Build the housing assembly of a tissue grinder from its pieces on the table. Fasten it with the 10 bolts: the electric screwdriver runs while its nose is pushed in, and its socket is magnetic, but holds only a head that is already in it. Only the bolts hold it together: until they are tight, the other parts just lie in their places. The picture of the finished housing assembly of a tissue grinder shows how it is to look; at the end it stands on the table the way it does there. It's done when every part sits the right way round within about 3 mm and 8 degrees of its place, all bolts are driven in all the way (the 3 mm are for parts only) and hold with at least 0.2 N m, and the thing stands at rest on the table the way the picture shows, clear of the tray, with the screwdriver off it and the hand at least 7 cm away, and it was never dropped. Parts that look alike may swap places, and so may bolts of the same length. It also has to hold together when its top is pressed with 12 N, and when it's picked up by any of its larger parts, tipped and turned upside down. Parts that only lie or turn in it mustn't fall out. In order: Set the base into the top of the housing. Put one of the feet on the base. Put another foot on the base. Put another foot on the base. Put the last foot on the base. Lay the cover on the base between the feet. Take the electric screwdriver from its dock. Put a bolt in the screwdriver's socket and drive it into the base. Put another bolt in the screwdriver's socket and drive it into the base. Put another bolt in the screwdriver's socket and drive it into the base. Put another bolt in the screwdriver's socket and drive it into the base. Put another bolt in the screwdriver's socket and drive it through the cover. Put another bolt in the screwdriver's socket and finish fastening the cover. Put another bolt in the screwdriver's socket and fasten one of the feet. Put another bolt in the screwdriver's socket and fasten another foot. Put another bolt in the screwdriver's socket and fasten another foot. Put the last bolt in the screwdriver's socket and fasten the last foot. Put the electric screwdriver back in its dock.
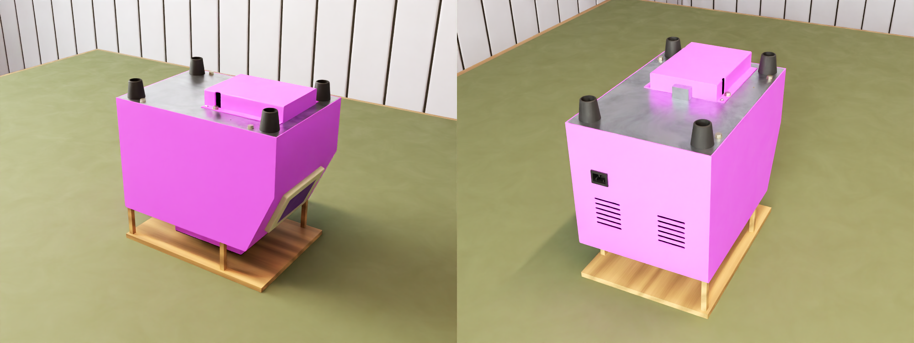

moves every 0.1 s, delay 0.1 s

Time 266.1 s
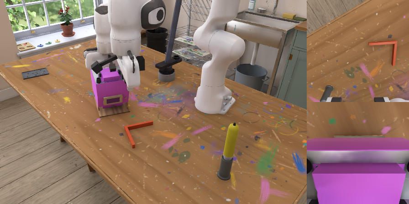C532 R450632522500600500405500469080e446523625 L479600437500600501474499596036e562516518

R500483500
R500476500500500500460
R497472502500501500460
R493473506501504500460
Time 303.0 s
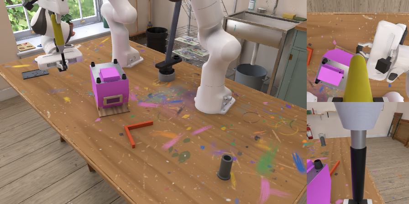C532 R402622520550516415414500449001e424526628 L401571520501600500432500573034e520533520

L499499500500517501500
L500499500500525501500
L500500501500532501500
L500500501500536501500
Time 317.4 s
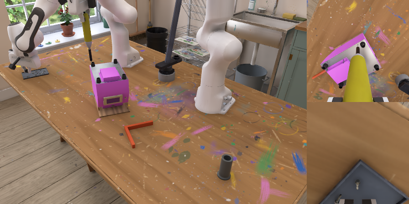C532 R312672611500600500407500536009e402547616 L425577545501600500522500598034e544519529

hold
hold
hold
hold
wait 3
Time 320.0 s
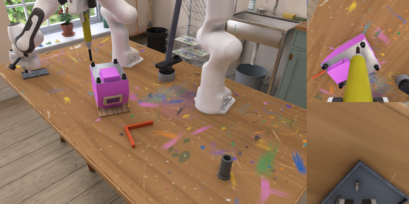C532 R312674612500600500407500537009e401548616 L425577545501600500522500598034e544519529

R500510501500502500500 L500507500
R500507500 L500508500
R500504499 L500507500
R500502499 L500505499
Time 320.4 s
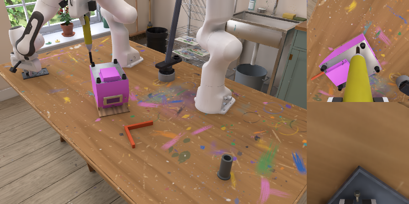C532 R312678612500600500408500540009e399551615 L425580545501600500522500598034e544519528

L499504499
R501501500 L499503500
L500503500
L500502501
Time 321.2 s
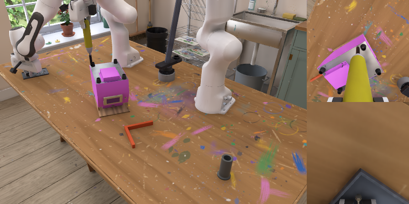C532 R312679612500600500408500540009e399551614 L425584545501600500522500598034e543520528

hold
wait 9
R500500500500501500497
L500500500
R500500500500500500500 L500501500
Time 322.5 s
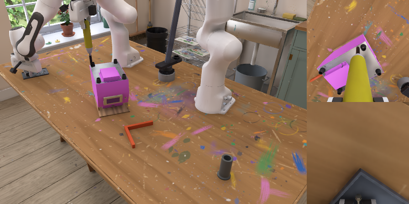C532 R312679612500600500409500541009e399551614 L425584545501600500522500598034e543520528

L500502500
R500500500500500500497 L500503499
L500505499
hold
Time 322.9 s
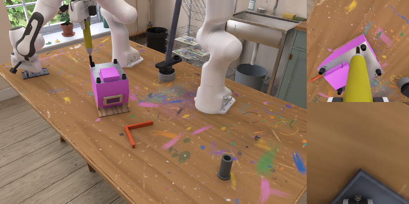C532 R312679612500600500409500541001e399551614 L425585545501600500522500598034e543520528

L500504499
hold
L500504500
hold
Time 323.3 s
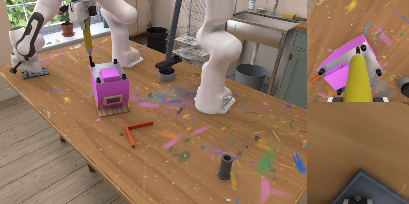C532 R312679612500600500409500541001e399551614 L425585544501600500522499598034e543520528

L501504500
hold
R500499500500500500508 L500504499
R500496500
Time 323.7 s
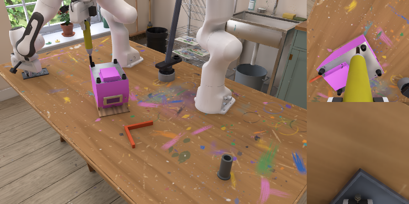C532 R312679612500600500409500541002e399551614 L425585544501600500522500598034e543520528

R499490500
R500483499499499500500 L500504500
R502478497498499499500
R508474492496497497508
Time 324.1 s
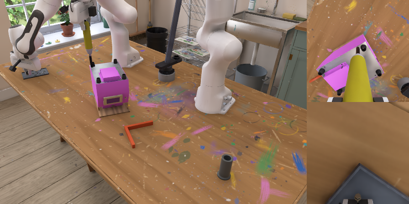C532 R312675612500600500408500540002e401548615 L425585544501600500522499598034e543520528

R518473484493494495500 L501503500
R526474476488491494500 L501504500
R533476469484488492500
R536477465482487491500
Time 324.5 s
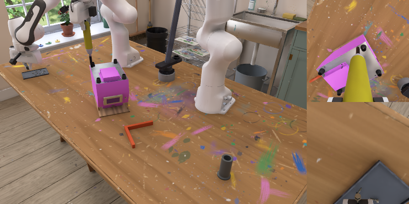C532 R319664605506599489406509532002e406539622 L425586545501600500522500598034e543520528

R538478463480487492500 L500504500
R540479464479487492500
R540479465478487493500
R540478465478488494500
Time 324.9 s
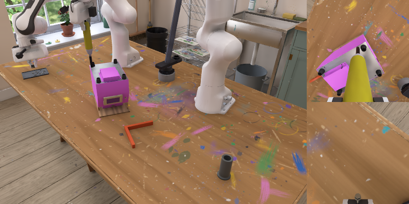C532 R335654590521591464403525508002e411531630 L425586545501600500522500598034e543520528

R540477466477489495500
R540475466477489496500
R539475467476490497500 L500504500
R540475467476491497500
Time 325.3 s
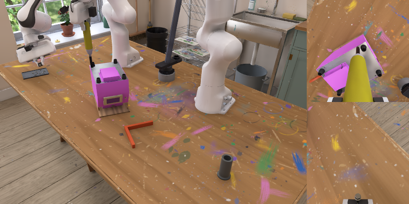C532 R352644575534574442406529481002e416526636 L425586545501600500522500598034e543520528

R540477467476491497500
R541478466475492498500
R541479466475493499500
R538478466475495499500 L501504500
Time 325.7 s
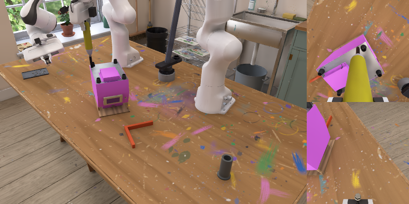C532 R369634560544550425410520460002e420523638 L425586545501600500522500598034e543520528

R536479468477496499500
R530481473480497499500 L501505500
R523485479485498500500 L500505500
R514491486490499500500
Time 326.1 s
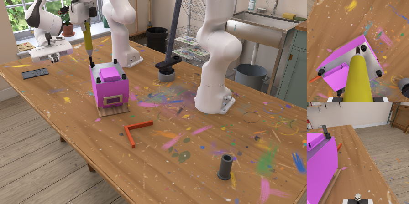C532 R384625547549523416413504450002e422523637 L425586545501600500522500598034e543520528

hold
R501500499 L501505500
hold
R500500500
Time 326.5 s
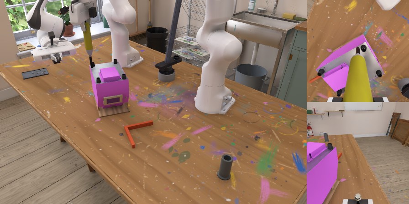C532 R388623543550516415414500449002e422523636 L425587545501600500522500598034e543520528

hold
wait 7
R501501497 L500503500
R504502492 L500500500
R510503482 L500495500
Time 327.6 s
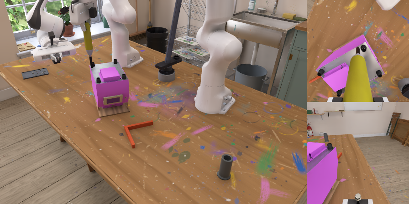C532 R388623543550516415414500449002e422523636 L425586545501600500522500598034e543520528

R517503471 L501489500
R521505463e504506481 L500482500
R522506459 L499476499
R521506463 L495479495
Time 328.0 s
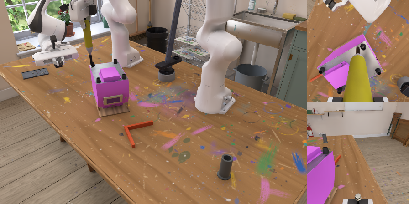C532 R394624531550516415414500449002e422525630 L425582545501600500522500598034e544519528

R518504473 L488482488
R512502484 L480485480
L473486472501501500500
L470487468500505500500
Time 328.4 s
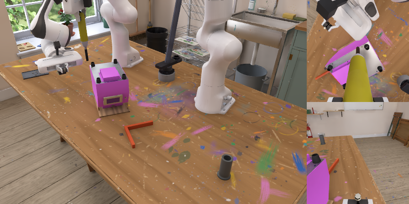C532 R401626519550516415414500449002e423528624 L420574540501600500522500598034e539521526

L470488469500512500500
R500500500 L473489474500521500500
L478492478500531500500
L483495482500536501500
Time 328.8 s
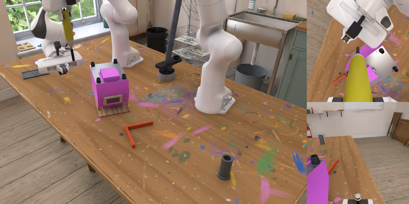C532 R401626519550516415414500449002e423528624 L408569527502600500540499592034e526529521

L487499486500538501500
L491502489499537500500
L495507494500534500500e495505492
L497506498500525500500
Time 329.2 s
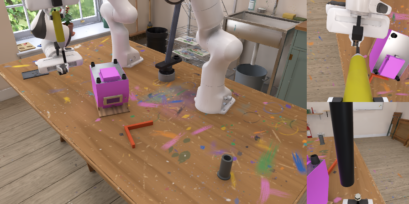C532 R401626519550516415414500449002e423528624 L402569521501600499583499556034e519534517

L499502499500511500500
R500500500
hold
hold
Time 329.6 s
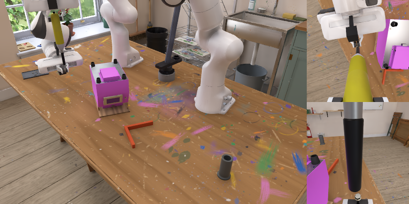C532 R401626519550516415414500449002e423528624 L401571520501600499593499536034e519535516

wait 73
R500499500500500500490
R500497501
R500495501
R500492501
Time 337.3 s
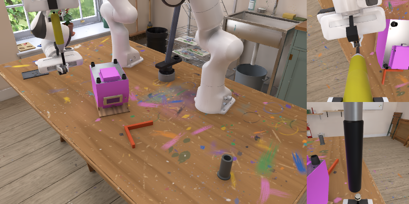C532 R401626519550516415414500449002e424528625 L401571520501600499593499536034e519535516

R501491501
R501493501 L500499500
R500496501
hold
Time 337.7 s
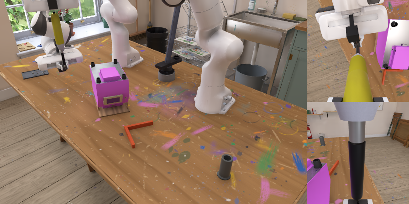C532 R402623520550516415414500449002e425526626 L401571520501600499593499536034e519535516

R499498501
R500497501
R500496500
hold
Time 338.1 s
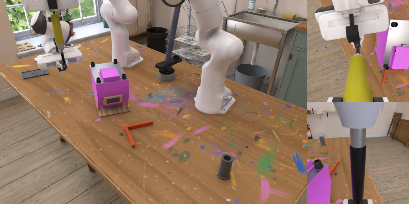C532 R401622520550516415414500449002e425526627 L401571520501600499593499536034e519535516

hold
R500498500 L500502500500497500500
L500502500500492500500
R501498500 L500501500500485500500
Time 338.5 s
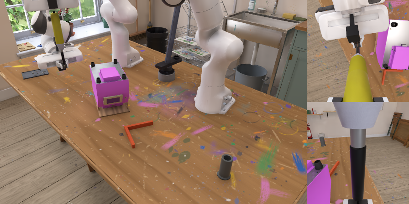C532 R401621520550516415414500449002e426526627 L401570520501600499593499538034e519535516

L500501500500477500500
R501498500 L500501499500469500500
L500502500500464501500
L500502500499462501500
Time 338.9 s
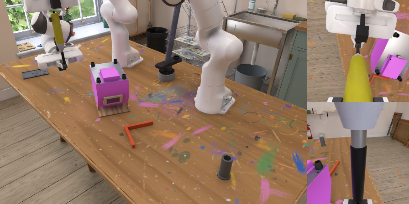C532 R402621520550516415414500449001e426526627 L401570520501600500575499566034e519535517

L500501500499462501500
L500502500500462500500
L500502499500462500500
L500502500500462500500
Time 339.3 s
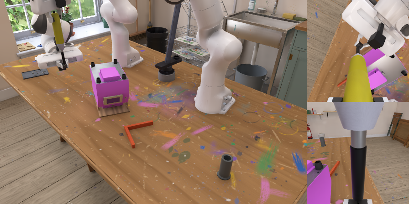C532 R402621520550516415414500449001e426526627 L401570520501600501527499596034e519534518

L500501500500462500500
R500498499 L500502500500462500500
L500503500500462500500
L500502500500463500500
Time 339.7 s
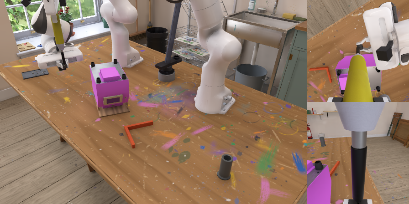C532 R402621520550516415414500449001e426525627 L401571520501600501470499595034e520534519

L500502500500464500500
L499501500500465500500
L499501500500469500500
L499501500500478500500
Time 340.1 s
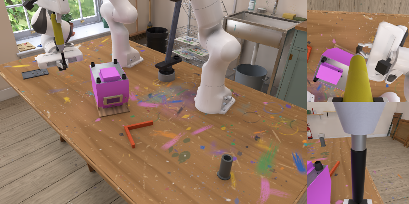C532 R402621520550516415414500449001e426526627 L401571519500600501424499565034e520533520

L500501500500488500500
L500501500500498500500
L500501501500507500500
L499501501500514500500
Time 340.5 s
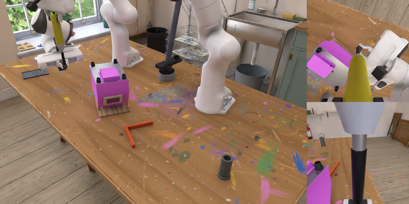C532 R402621520550516415414500449001e426526627 L401571519501600502412500548034e520533521

L499502500500517500500
L500502500500517500500
R501499500 L500501500500514500500
L499501500500508500500
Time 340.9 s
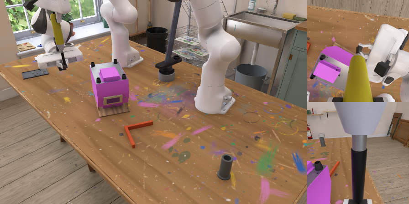C532 R402621520550516415414500449001e426525627 L401571519501600501426500567034e519534520

L499501500500504500500
hold
hold
hold
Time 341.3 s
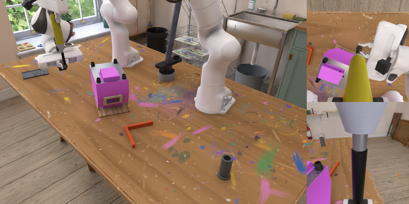C532 R402621520550516415414500449002e426525627 L401571519502600501431500573034e519534520

hold
hold
R500499500499500500514
R500499500499500500510
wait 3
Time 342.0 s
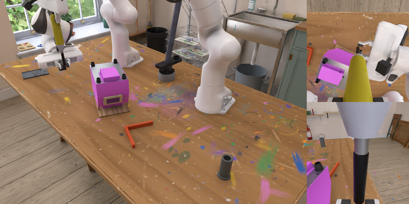C532 R402621520550515415414499449012e426525628 L401571519502600501431500573034e519534520

L500497500500500501500
hold
R500504501
R500507500
